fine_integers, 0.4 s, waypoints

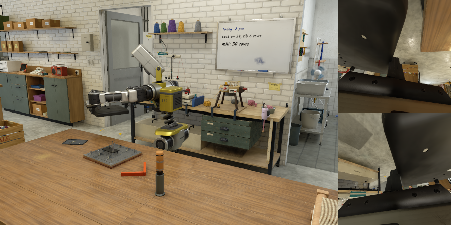R 448 -79 143, 52 -26 -81, 47 89 2, 0. L 583 174 144, 51 -29 -81, 48 88 -2, 0. Base. Camera -1088 1676 666, 51 -83 -24, -85 -53 0
44802,-7930,14314,6119,24498,-1736,0,58339,17400,14432,6138,24564,-2276,0,0,0,0

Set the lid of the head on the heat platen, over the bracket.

45022,-7561,14682,5970,24356,-1214,0,57905,15335,14618,6669,24419,-2797,38,-579,6,-466
